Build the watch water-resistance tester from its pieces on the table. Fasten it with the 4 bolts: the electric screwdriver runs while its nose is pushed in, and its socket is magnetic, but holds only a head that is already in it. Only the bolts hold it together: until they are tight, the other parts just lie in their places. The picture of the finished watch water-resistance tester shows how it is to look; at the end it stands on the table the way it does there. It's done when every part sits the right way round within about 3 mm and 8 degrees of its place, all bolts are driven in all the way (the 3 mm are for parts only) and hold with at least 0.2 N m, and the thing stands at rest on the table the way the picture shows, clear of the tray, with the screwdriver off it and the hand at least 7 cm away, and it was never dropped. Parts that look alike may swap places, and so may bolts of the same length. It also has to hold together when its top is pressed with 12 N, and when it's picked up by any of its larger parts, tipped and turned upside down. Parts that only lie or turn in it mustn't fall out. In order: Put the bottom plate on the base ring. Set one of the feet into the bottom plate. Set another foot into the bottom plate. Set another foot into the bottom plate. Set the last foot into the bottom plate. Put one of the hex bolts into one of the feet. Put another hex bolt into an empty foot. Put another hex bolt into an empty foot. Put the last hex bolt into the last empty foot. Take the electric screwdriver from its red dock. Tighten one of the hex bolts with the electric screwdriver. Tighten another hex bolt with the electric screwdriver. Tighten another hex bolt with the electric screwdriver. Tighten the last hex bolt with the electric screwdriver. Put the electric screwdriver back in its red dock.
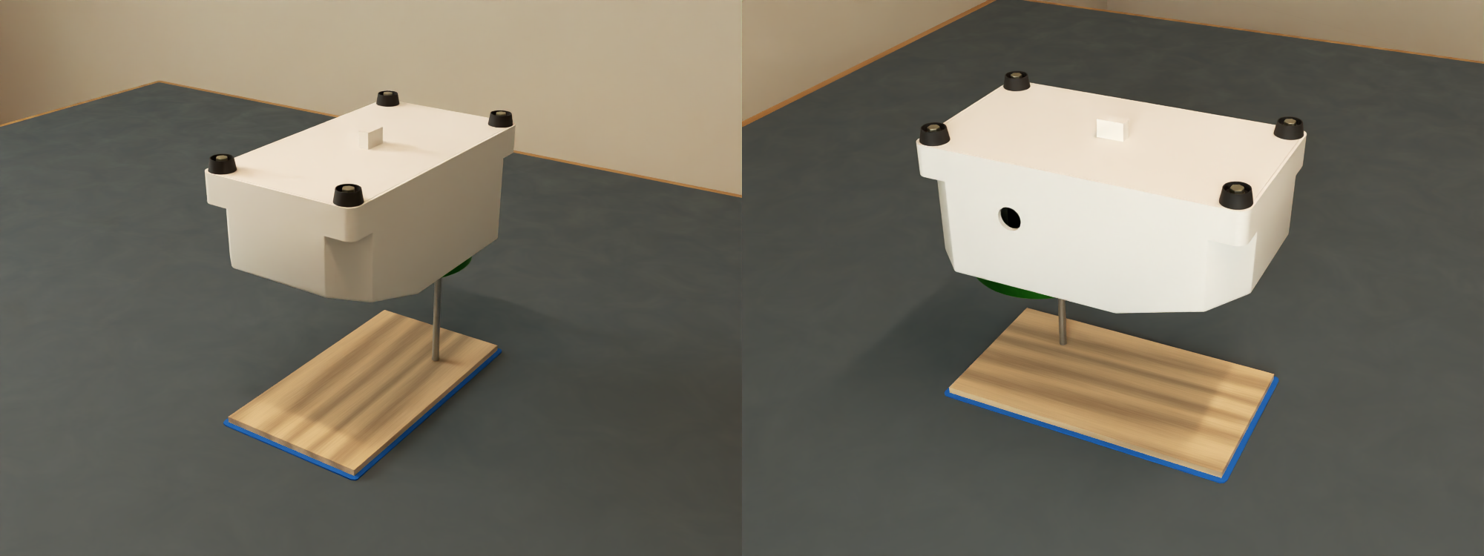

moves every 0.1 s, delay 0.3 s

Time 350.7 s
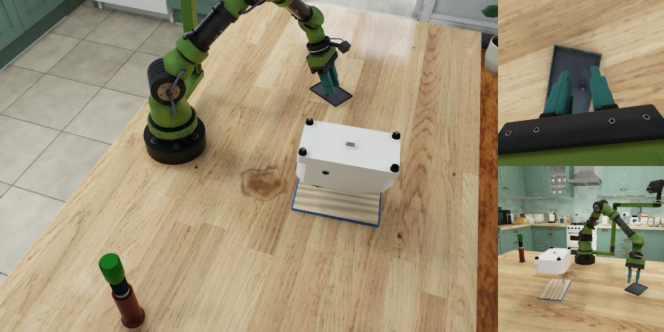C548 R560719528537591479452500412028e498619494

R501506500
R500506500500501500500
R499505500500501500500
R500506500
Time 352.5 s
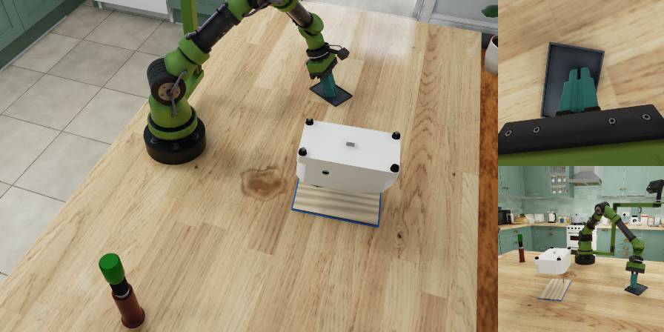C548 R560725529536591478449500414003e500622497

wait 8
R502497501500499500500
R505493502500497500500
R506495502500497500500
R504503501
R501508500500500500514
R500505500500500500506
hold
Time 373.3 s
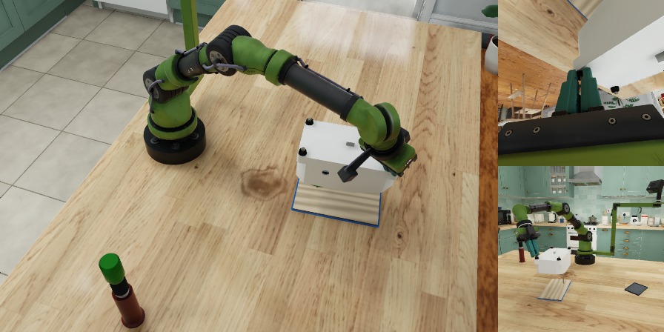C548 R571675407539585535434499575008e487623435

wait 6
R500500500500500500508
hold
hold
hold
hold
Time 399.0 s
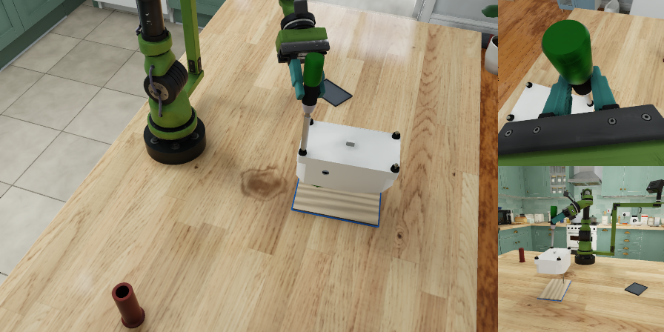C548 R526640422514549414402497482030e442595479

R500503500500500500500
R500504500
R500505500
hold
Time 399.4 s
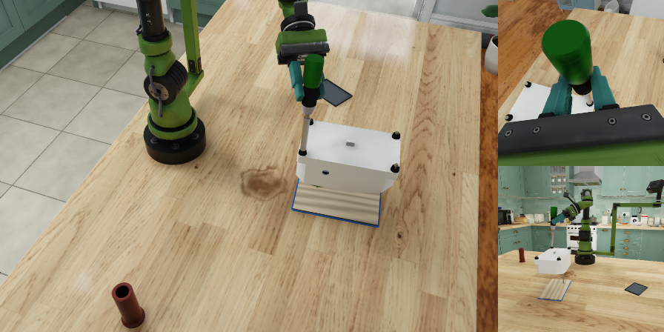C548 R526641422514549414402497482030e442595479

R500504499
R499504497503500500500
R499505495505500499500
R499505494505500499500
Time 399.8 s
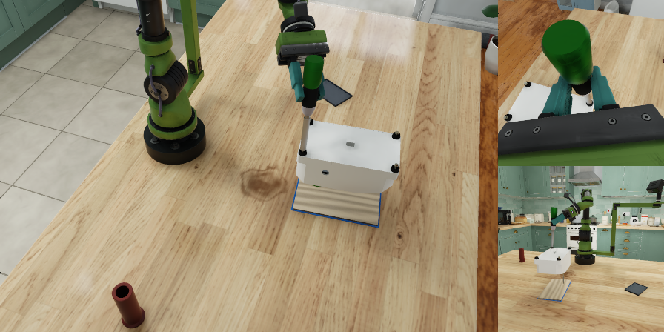C548 R526642422514548414402496482030e442595479

R499505494505500499500
R499505494505500499500
R499505494504500499500
R499506496
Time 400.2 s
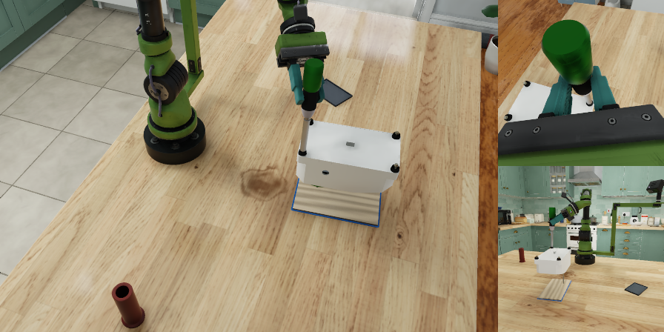C548 R526642420515554417402498481030e442595479

R499505498501501500500
R500505499
hold
R500506499
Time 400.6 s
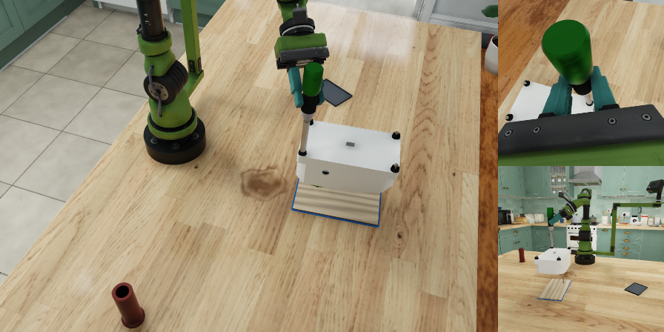C548 R525642419515557419402500482030e441595479

hold
hold
hold
hold
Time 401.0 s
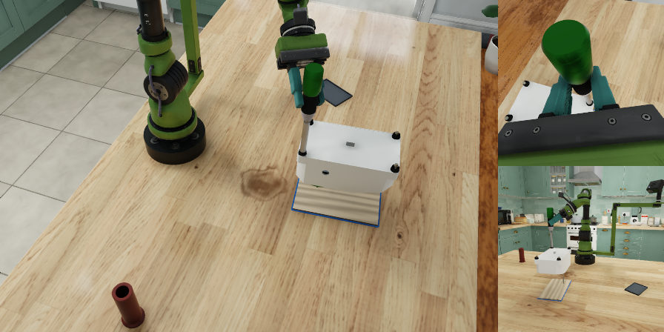C548 R525643419515557419402499482030e442595479

hold
R499506499
hold
hold
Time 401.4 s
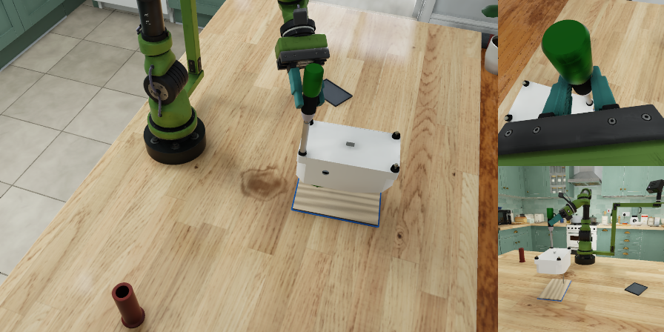C548 R525643419515557419402499482030e442595479

hold
hold
R500505499500500500500
hold
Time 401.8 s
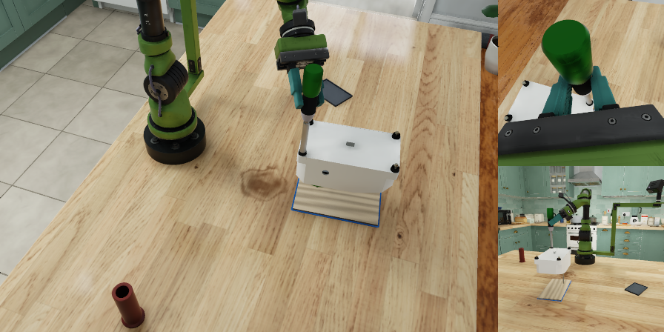C548 R525643419515557419402500482030e442595479

R500505499
hold
R500505499
hold
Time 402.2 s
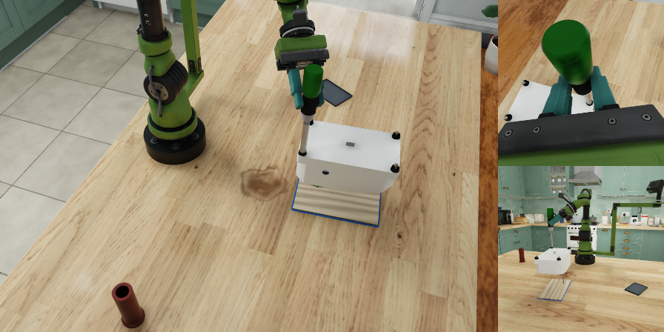C548 R525643419515557419402499482030e442595479

R499506498
hold
R499505499
hold
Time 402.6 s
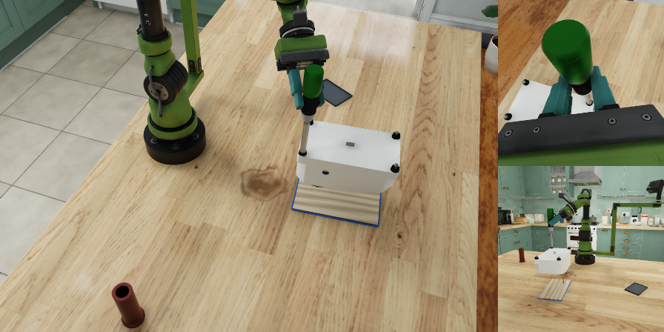C548 R526643419515557419402499481030e442595479

hold
hold
hold
hold
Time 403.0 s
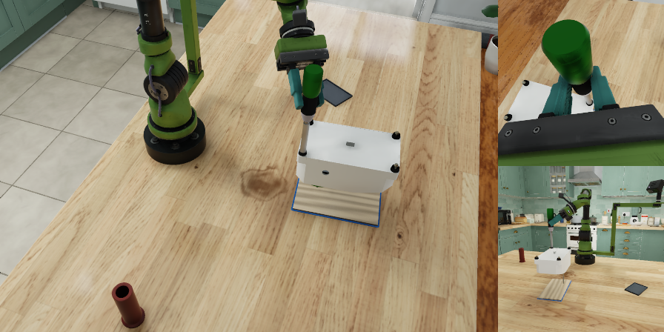C548 R525643419515556419402500481030e442595479

hold
hold
hold
hold
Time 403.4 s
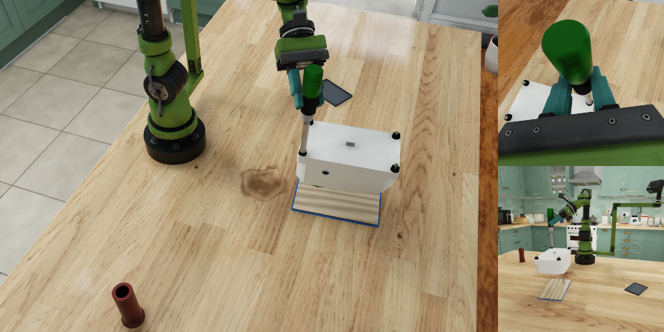C548 R525643419515556419402500481030e442595479

hold
hold
hold
hold
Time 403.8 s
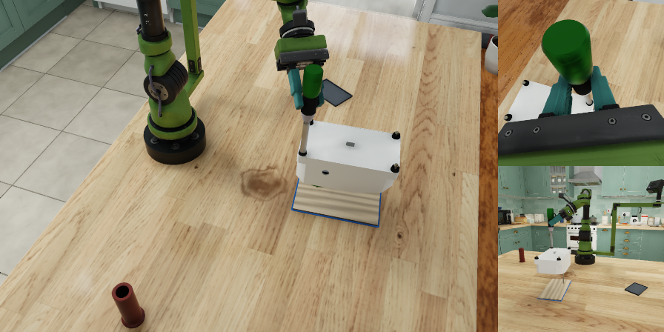C548 R525643419515556419402500481030e442595479

hold
hold
hold
hold
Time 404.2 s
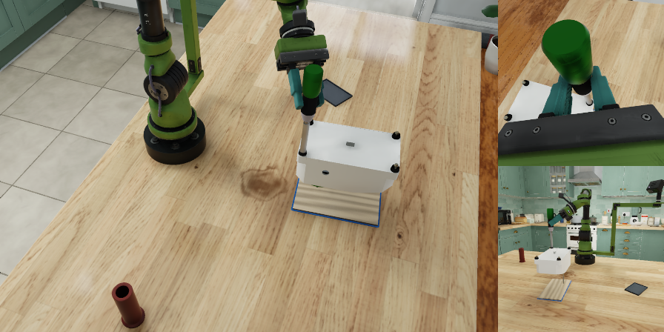C548 R525643419515556419402500481030e442595479

hold
hold
hold
hold
hold
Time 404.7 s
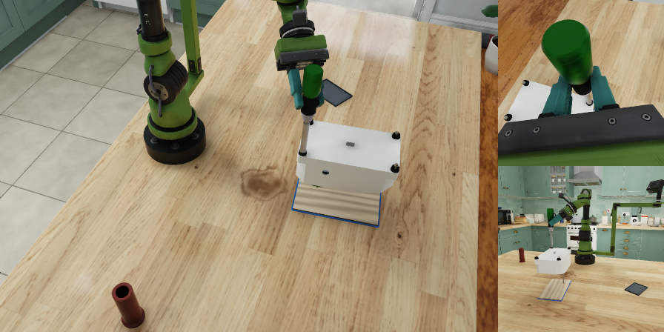C548 R525643419515556419402500481030e442595479

hold
hold
hold
hold
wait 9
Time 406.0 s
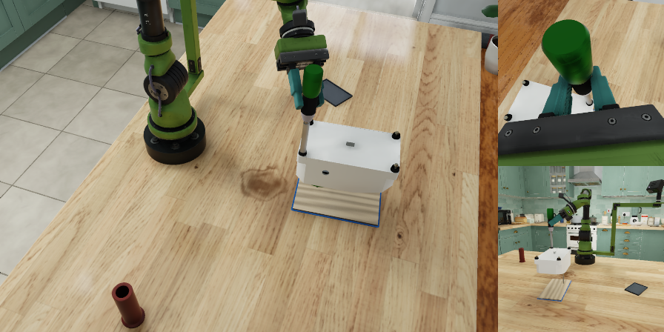C548 R525643419515556419402500481030e442595479

hold
hold
hold
hold
hold
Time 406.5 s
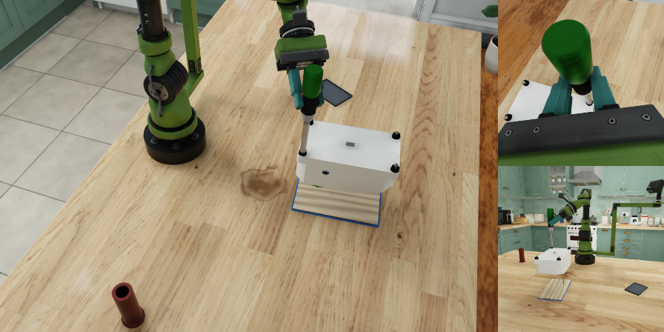C548 R525643419515556419402500481030e442595479

R500504498
R499498498
R499491499
R499486502
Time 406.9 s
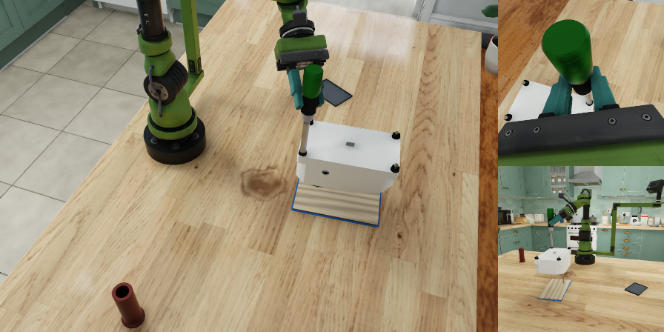C548 R526643419515557419402499481030e442595479

R500481509
R502488525
R505494538
R505496540
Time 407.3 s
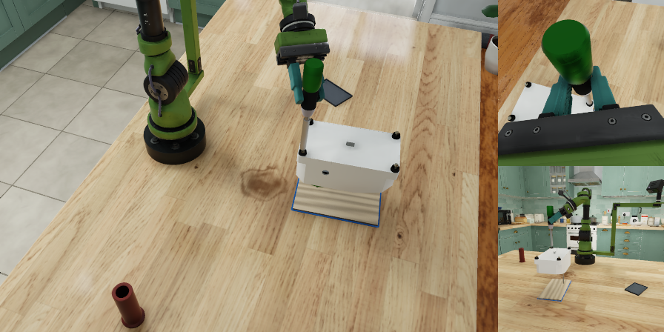C548 R525638420515557419402500482030e440595480

R504497535
R503498526
R502499518
R501499509
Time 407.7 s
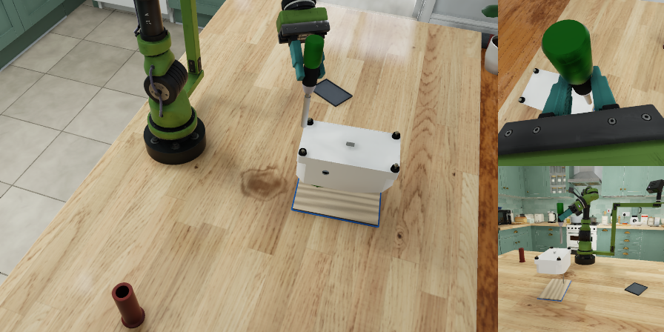C548 R527636436515557419402500482030e441595480

hold
hold
R500500500
hold
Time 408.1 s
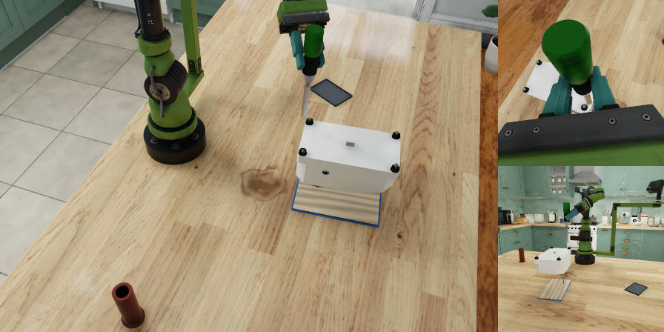C548 R527636441515557419402500482030e441595480

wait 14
R501500501500500498500
R503501502502500495500
R502503502503500494500
R500505502502500494500
R499505501501500496500
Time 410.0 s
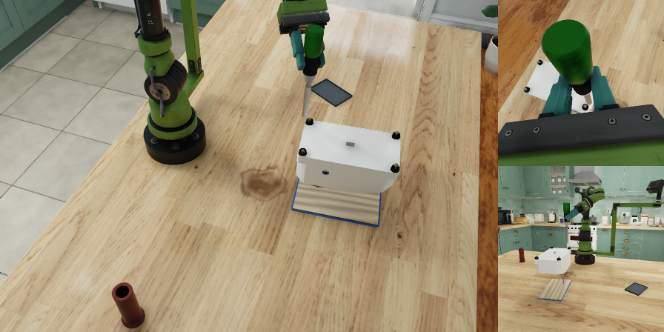C548 R528636441517557420402503482030e441595480

R499504501
R500502500
hold
hold
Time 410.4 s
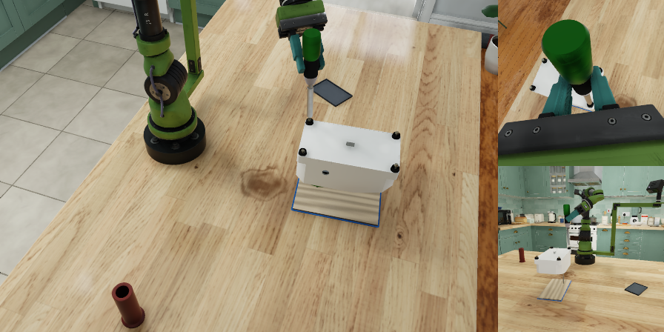C548 R528639441520558421402509482030e439596481

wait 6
R500500501
R500502501
R500504501
R500504500
R500502500
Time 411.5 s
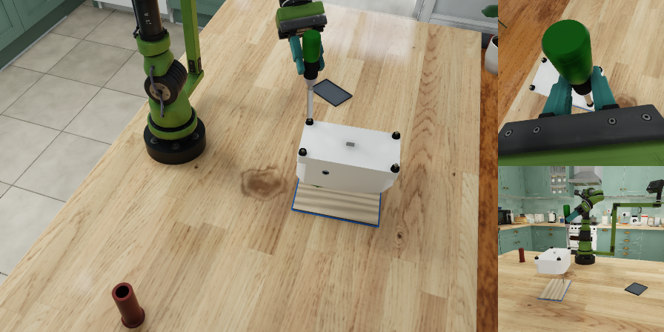C548 R528639442520558421402509482030e439596481

R500502500
R500503501
R500504501
R500505500
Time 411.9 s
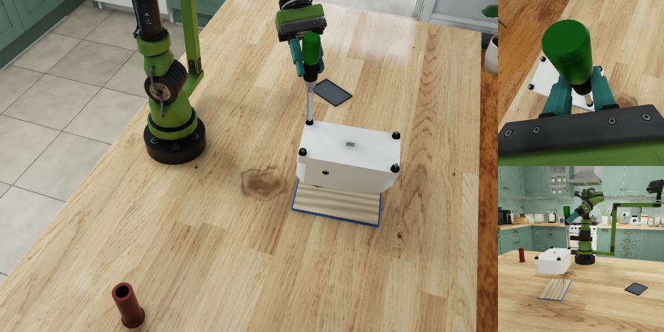C548 R528640441520558421402509482030e439596481

hold
R500504500
R500505500
R500505501501500501500
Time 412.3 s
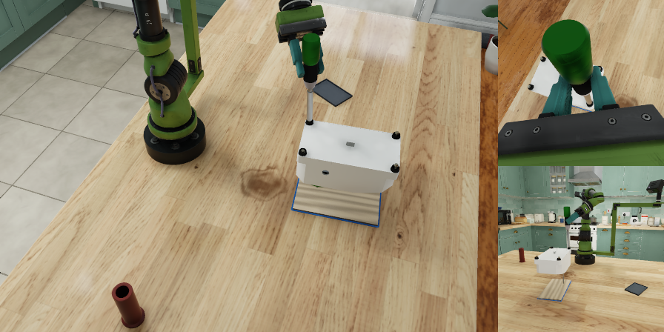C548 R528641441520557421402509482030e439596481

R502505502500500503500
R504505502500500504500
R505505502500500505500
R506505503500500505500
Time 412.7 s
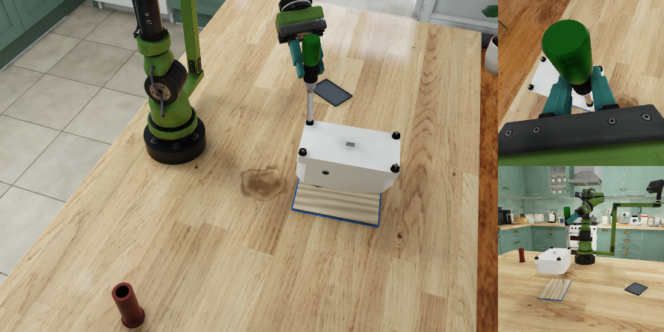C548 R528641442520557420402508482030e440595480

R506506503500500504500
R505506503500500503500
R503506502501500502500
hold
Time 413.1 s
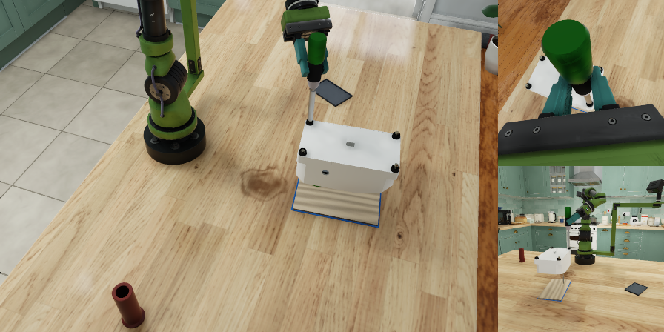C548 R531641443516555418402502482030e445595479

hold
R500505501
hold
hold
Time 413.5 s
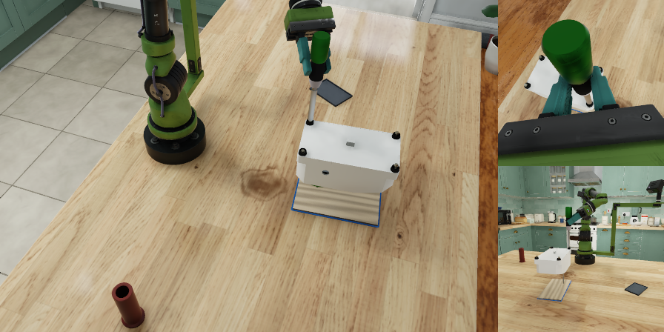C548 R531641443515555418402499482030e447595479

R500506501
hold
hold
hold
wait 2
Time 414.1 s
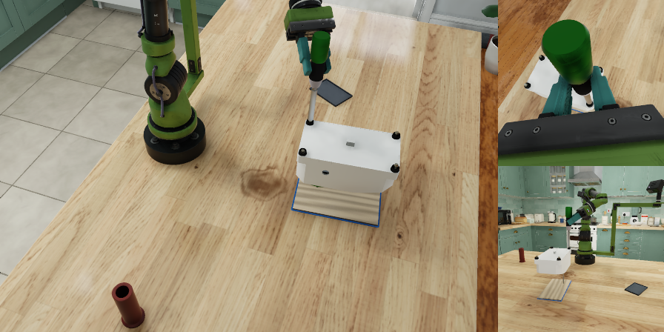C548 R531641443515555418402499482030e447595479

hold
R500505500
hold
R500506501
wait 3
